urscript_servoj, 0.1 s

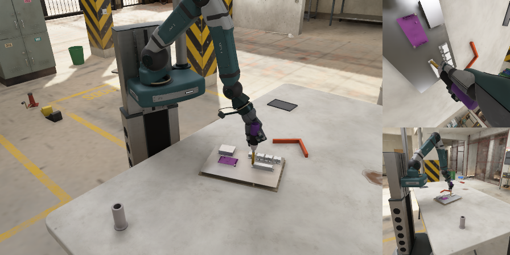R joints -36 37 131 -26 -107, 475 252 158, 84 -10 -53, -30 73 -62, 0, tips 71 92 78, 22 50 86, 5 42 73. Torso joints 716. Base. Camera 1314 -433 815, -80 37 -48, 44 90 -4
servoj([-0.6205, 0.6494, 2.2826, -0.4466, -1.8691])
rq_move(255)
set_thumb([0.071, 0.092, 0.078])
set_index([0.022, 0.050, 0.086])
set_middle([0.005, 0.042, 0.073])
set_torso([0.716])
set_base([0.000, 0.000, 0.0000])

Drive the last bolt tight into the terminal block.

servoj([-0.6227, 0.6524, 2.2800, -0.4436, -1.8656])
set_thumb([0.064, 0.096, 0.080])
set_index([0.022, 0.048, 0.080])
set_middle([0.005, 0.044, 0.067])
set_base([0.000, 0.000, 0.0005])
